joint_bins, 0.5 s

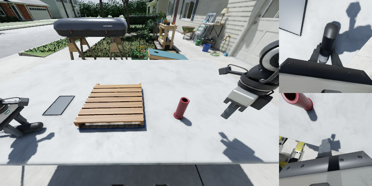R joints 128 76 -119 125 -78 92 15, 337 -311 127, 0 0 -100, 53 -85 0, 0. L joints 23 95 -35 99 -88 77 -73, 341 508 22, 0 1 -100, -98 -19 0, 34. Torso joints 282. Base. Head 0 40. Camera 125 0 405, 77 0 -64, 0 -100 0

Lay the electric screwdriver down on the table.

128 128 128 128 128 128 128 1 126 126 126 127 126 124 128 55 128 128 128 128 128 128
